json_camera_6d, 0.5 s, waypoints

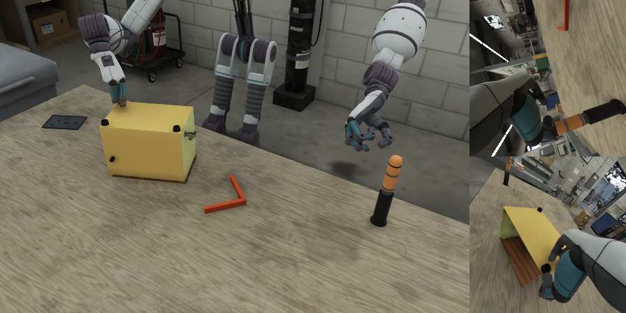R -388 -181 1372, 0 81 59, 42 53 -74, 18, tips 24 31 133, 26 85 135, 9 54 92. L 387 -22 1117, 27 83 -48, 96 -17 24, 16, tips 24 -33 133, 25 -84 135, 8 -54 93. Base. Camera 856, 0 -81 -58
{"right": {"position": [-0.388, -0.181, 1.372], "rotation": [0.909, -0.243, 0.339, 0.417, 0.533, -0.736], "gripper": 0.018, "thumb": [0.024, 0.031, 0.133], "index": [0.026, 0.085, 0.135], "middle": [0.009, 0.054, 0.092]}, "left": {"position": [0.387, -0.022, 1.117], "rotation": [-0.119, 0.527, 0.842, 0.956, -0.168, 0.240], "gripper": 0.016, "thumb": [0.024, -0.033, 0.133], "index": [0.025, -0.084, 0.135], "middle": [0.008, -0.054, 0.093]}, "base": [0.000, 0.000, 0.000]}

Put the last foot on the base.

{"right": {"position": [-0.441, -0.278, 1.476], "rotation": [0.936, -0.211, 0.283, 0.353, 0.547, -0.759], "gripper": 0.020, "thumb": [0.024, 0.030, 0.133], "index": [0.026, 0.087, 0.135], "middle": [0.009, 0.054, 0.092]}, "left": {"position": [0.387, -0.022, 1.116], "rotation": [-0.119, 0.527, 0.841, 0.956, -0.168, 0.240], "gripper": 0.016, "thumb": [0.024, -0.033, 0.133], "index": [0.025, -0.084, 0.135], "middle": [0.008, -0.054, 0.092]}, "base": [0.000, 0.000, 0.000]}
